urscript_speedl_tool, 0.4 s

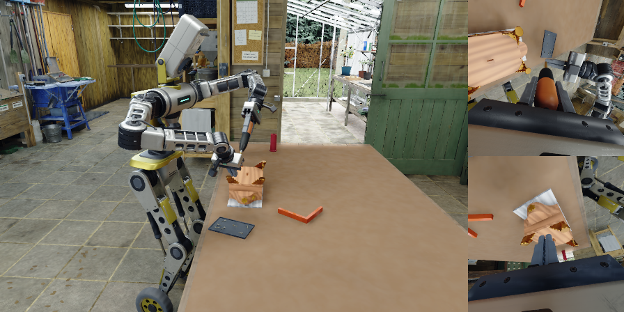R 0 485 1202, 24 78 57, -92 -1 40, 2. L 54 351 1322, -27 75 -61, -35 -66 -66, 34. Base. Camera 646, 0 32 95, 100 0 0

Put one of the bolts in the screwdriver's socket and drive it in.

speedl(in_tool([0.007, -0.001, -0.001, 0.00, 0.00, 0.00]), a=5) # right
rq_move(255) # right
speedl(in_tool([0.000, 0.000, 0.000, 0.00, 0.00, 0.00]), a=5) # left
rq_move(200) # left
set_base([0.000, 0.000, 0.000])
